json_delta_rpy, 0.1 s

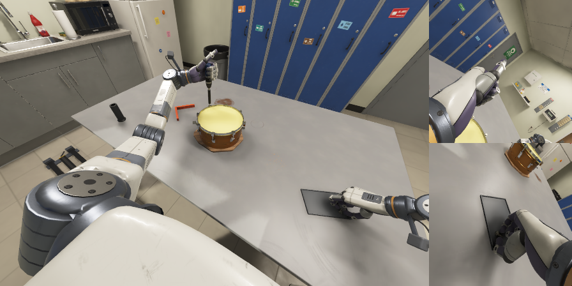R 512 -257 1, 0 0 -100, 26 97 0, 4, tips 18 33 106, 18 61 107, 6 43 74, -10 40 66, -21 39 60. L 670 369 317, -1 -100 10, -99 -1 -16, 0, tips 66 -95 80, 22 -36 67, 5 -33 65, -11 -31 64, -27 -37 69. Base. Head 32 48. Camera 117 43 559, 57 36 -74, 54 -84 0

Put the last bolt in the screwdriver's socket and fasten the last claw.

{"right": {"position": {"x": -0.1, "y": -0.1, "z": -1.5}}}
